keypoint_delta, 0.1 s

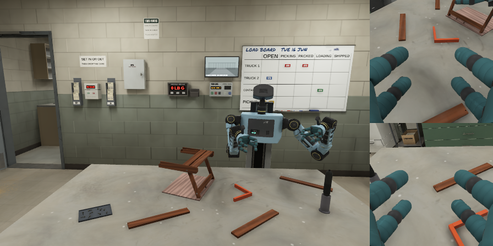R 386 368 1234, 20 25 -95, -98 12 -17, 46, tips 19 -31 131, 19 31 131, -19 31 131, -19 -31 131. L 757 325 1313, -84 34 -42, -45 0 89, 46, tips 19 31 131, 19 -31 131, -19 -31 131, -19 31 131. Base. Camera 625, 0 18 98, 100 0 0

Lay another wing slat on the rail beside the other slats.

R542517504529502516524501498t500500500i500501500m500500500r500500500 L500500500499500504503500496t500500500i500500500m500500500r500500500 B500500500
